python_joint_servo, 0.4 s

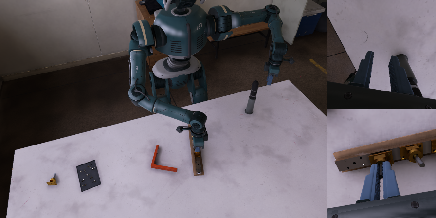R joints 66 19 -78 70 -113 85 -26, 537 -98 79, 1 1 -100, -96 27 -1, 7. L joints 113 99 -122 124 -98 83 -94, 302 421 171, 0 -1 -100, 86 -50 1, 26. Torso joints 421. Base. Camera 1199 -412 1123, -67 16 -72, 29 96 -5
right.servo_j([1.147, 0.338, -1.353, 1.218, -1.966, 1.486, -0.447])
right.gripper.move(0.007)
left.servo_j([1.972, 1.725, -2.138, 2.164, -1.714, 1.457, -1.637])
left.gripper.move(0.026)
torso.move(0.421)
base.move(0.000, 0.000, 0.000)

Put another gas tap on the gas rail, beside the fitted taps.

right.servo_j([1.140, 0.309, -1.363, 1.163, -1.968, 1.482, -0.452])
right.gripper.move(0.000)
